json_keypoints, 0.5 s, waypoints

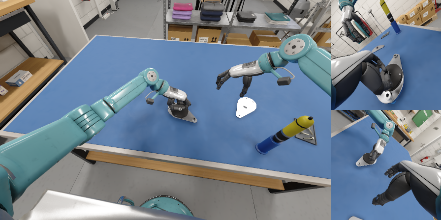R 596 -192 908, 1 0 -100, 34 94 0, 80, tips 16 1 126, 21 95 126, 4 97 125. L 554 2 784, -8 -21 -97, -19 96 -20, 4, tips 18 -34 106, 18 -60 107, 7 -45 63. Base. Head 9 53. Camera 163 12 1299, 59 10 -80, 16 -99 0
{"right": {"points": [595.7, -192.2, 1027.6, 579.5, -239.5, 907.6, 613.3, -145.3, 907.7], "thumb": [15.5, 0.8, 125.7], "index": [21.0, 94.8, 126.5], "middle": [4.1, 96.9, 125.2]}, "left": {"points": [563.4, 27.3, 901.2, 552.0, 13.1, 782.0, 556.5, -9.8, 786.7], "thumb": [17.9, -33.6, 105.8], "index": [18.3, -60.1, 107.3], "middle": [6.7, -44.8, 62.9]}, "base": [0.0, 0.0, 0.000], "head": [0.160, 0.931]}

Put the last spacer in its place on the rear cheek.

{"right": {"points": [596.0, -192.2, 1027.6, 579.7, -239.6, 907.6, 613.7, -145.0, 907.7], "thumb": [15.5, 0.8, 125.6], "index": [21.0, 94.8, 126.4], "middle": [4.1, 97.4, 125.2]}, "left": {"points": [563.0, 29.3, 898.9, 551.9, 13.9, 780.0, 555.7, -5.4, 783.8], "thumb": [18.6, -39.5, 102.9], "index": [19.1, -55.4, 105.0], "middle": [6.7, -44.8, 62.8]}, "base": [0.0, 0.1, 0.000]}
